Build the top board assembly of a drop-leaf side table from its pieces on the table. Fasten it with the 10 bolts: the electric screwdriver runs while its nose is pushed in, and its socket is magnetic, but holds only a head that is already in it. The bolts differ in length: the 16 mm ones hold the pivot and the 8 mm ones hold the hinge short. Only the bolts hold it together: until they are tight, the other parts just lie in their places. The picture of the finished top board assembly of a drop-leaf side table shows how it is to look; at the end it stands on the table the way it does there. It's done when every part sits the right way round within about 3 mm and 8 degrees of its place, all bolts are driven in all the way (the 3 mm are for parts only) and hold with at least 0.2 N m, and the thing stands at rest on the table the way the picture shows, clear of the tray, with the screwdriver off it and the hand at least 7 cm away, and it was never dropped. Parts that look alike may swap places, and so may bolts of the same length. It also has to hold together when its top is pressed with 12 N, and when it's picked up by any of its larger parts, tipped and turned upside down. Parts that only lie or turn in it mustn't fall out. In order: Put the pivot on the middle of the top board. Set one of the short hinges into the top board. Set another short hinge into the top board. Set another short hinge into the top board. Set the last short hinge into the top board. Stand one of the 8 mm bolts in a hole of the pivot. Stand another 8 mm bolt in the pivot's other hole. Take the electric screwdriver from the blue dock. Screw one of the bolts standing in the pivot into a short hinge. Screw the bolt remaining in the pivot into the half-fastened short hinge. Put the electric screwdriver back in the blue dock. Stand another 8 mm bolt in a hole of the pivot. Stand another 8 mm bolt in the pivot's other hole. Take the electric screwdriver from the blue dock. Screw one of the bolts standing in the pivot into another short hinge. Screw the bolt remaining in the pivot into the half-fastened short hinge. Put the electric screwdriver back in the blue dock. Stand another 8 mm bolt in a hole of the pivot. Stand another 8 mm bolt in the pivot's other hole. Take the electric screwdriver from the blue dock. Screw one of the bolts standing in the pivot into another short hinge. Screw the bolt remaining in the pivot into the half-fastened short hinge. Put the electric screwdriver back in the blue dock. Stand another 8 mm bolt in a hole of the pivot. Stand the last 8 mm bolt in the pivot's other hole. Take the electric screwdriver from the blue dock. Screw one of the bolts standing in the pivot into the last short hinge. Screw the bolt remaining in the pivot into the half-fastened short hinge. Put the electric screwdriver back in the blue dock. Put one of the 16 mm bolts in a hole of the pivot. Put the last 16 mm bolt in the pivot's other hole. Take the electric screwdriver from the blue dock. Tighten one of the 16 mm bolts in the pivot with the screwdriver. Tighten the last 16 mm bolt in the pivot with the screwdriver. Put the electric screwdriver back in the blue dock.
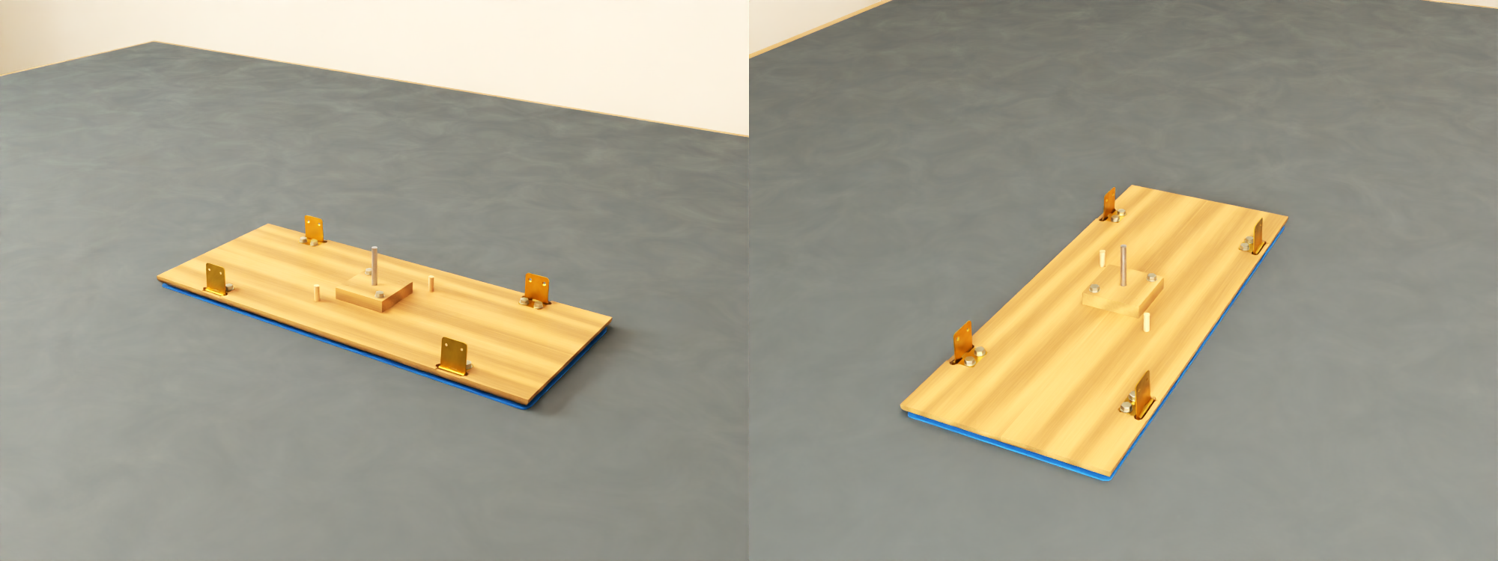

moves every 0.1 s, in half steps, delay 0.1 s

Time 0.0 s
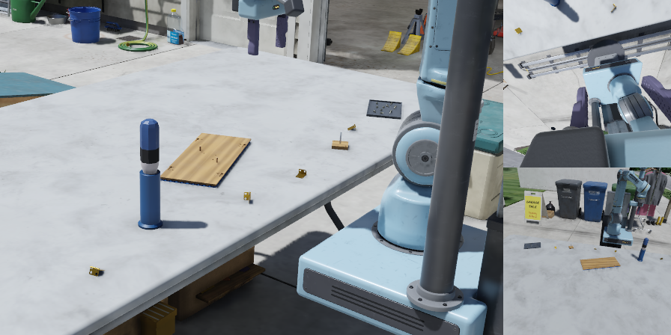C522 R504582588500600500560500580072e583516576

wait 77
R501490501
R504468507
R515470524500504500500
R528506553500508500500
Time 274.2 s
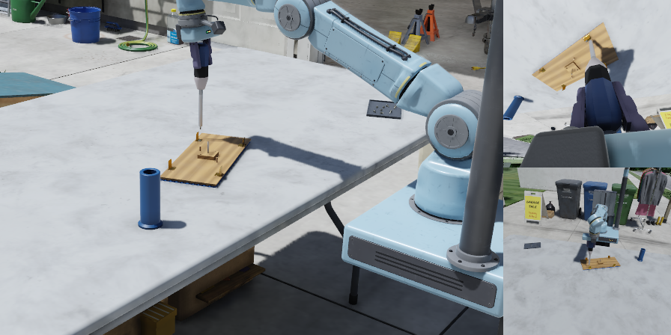C522 R473621710514599491557499582033e529577664

R499496499
hold
hold
hold
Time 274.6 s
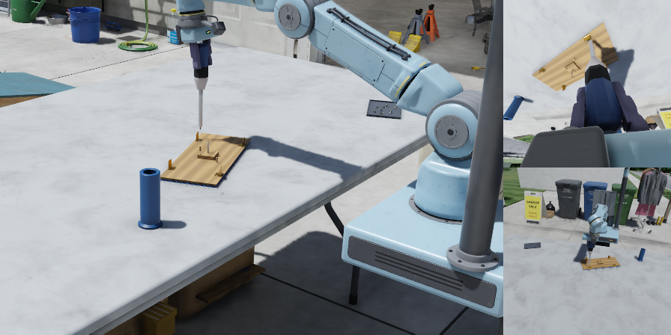C522 R473621709514599491557499582033e529577664

hold
hold
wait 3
R501502499
R501506499
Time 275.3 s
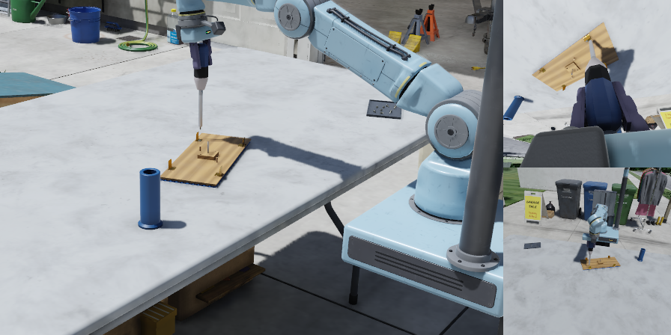C522 R473621709514599491557499582033e529577664

R501508499
R503510497
R503508497
R503508497
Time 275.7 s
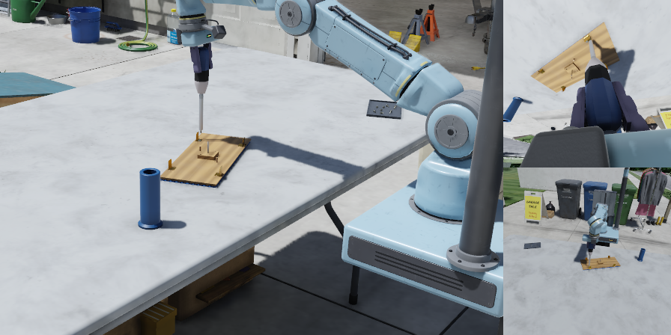C522 R473624709514599491557499582033e530575663

R503510500
R501510501
R500506500
R500506500
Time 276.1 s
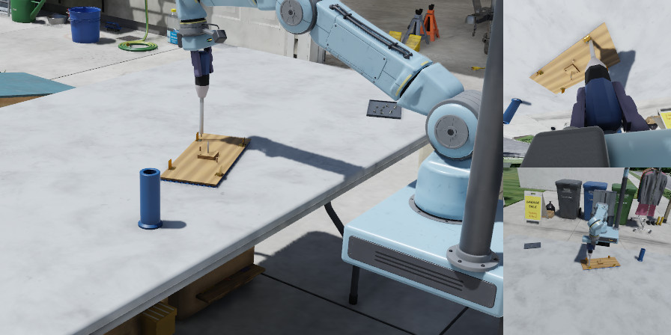C522 R473626709514599491557499582033e530574663

R500504500
R501504501
hold
hold
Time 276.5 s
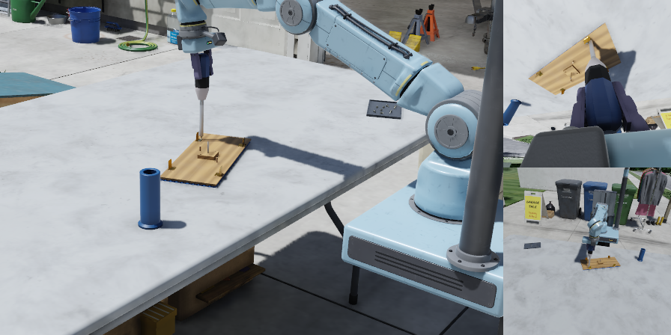C522 R473627709514599491557499582033e530575663

hold
R500498500
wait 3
R499500499
R496504498
R497506500
R500504500
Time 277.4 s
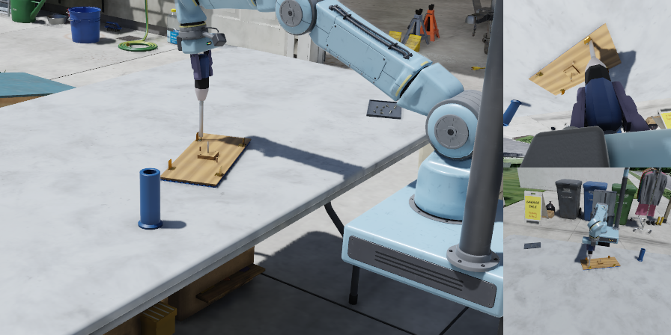C522 R473628709514599491557499582033e529575663

R501502499
R500502500
R500502500
hold
